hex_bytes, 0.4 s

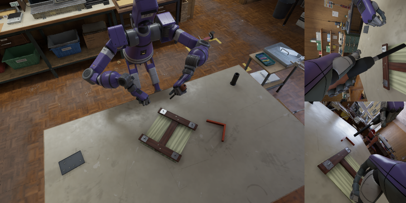R -104 965 716, 5 97 -23, 91 -14 -39, 0, tips 18 40 106, 20 53 108, 7 45 64, -10 42 57. L 134 815 643, 20 69 -69, 93 8 35, 0, tips 65 -96 79, 21 -32 75, 5 -27 68, -11 -27 65. Base. Camera 1119, -4 79 61, 100 5 0

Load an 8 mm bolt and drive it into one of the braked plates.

8B18EF7ED6777B84ACFFB8008008008008008008008008008008008007E375184E8AB8A2815FFF800800800800800800800800800800800800800800800
